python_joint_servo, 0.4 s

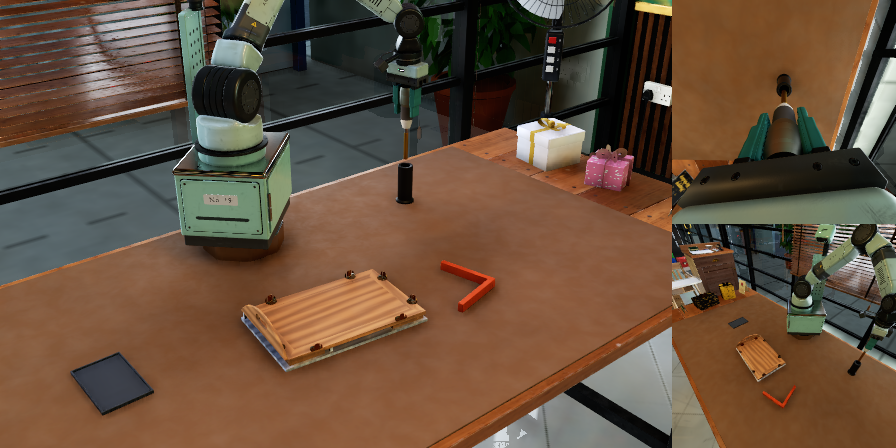R joints -74 40 -48 103 -143 -54 132, 369 279 253, 0 1 -100, -84 54 0, 37. Camera 485 -1601 875, -14 88 -45, 99 15 -2
arm.servo_j([-1.291, 0.703, -0.840, 1.794, -2.495, -0.936, 2.309])
arm.gripper.move(0.037)

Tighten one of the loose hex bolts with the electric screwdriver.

arm.servo_j([-1.297, 0.695, -0.850, 1.788, -2.504, -0.951, 2.317])
arm.gripper.move(0.028)
